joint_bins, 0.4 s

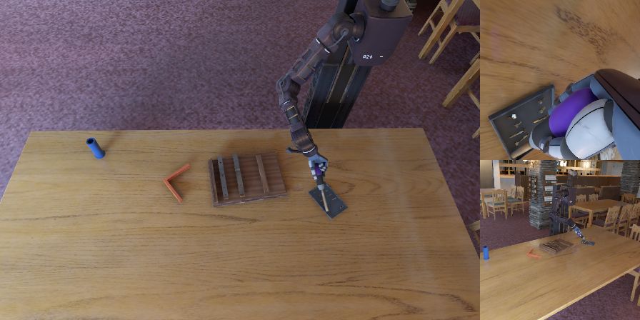R joints 16 39 -16 86 73 -60 -150, 533 -244 66, 86 11 -49, -40 74 -54, 22, tips 13 21 104, 20 55 105, 5 57 105, -8 36 47, -18 35 43. Torso joints 708. Base. Camera 1120 -623 1180, -52 4 -85, 4 100 2

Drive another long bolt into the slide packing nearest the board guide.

132 126 126 124 127 128 127 24 128 128 128 128 128 128 128 128 128 128 128 128 128 128 128 128 128 128 128
